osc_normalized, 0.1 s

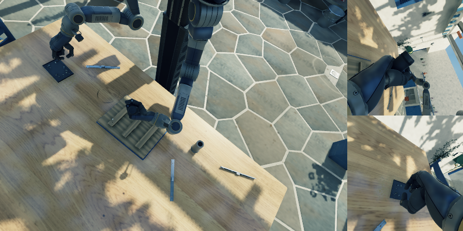R 434 -290 119, 4 3 -100, 95 -32 3, 2, tips 17 35 107, 19 59 108, 6 43 74, -10 40 66, -21 40 59. L 413 149 230, -26 -90 35, -91 35 22, 0, tips 35 -63 103, 20 -36 71, 6 -34 71, -9 -29 66, -21 -28 65. Base. Camera 665 458 907, -42 -15 -89, -63 76 17

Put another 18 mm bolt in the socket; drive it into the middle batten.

[0.015, -0.076, -0.019, 0.017, -0.012, -0.183, 0.97, 0.000, 0.000, 0.000, 0.000, 0.000, 0.000, 0.000, 0.000, 0.000, 0.000, 0.000, 0.000, 0.000, 0.000, 0.000, -0.044, -0.044, 0.009, 0.094, -0.087, -0.035, 1.00, 0.000, 0.000, 0.000, 0.000, 0.000, 0.000, 0.000, 0.000, 0.000, 0.000, 0.000, 0.000, 0.000, 0.000, 0.000, 0.000, 0.000, 0.000]
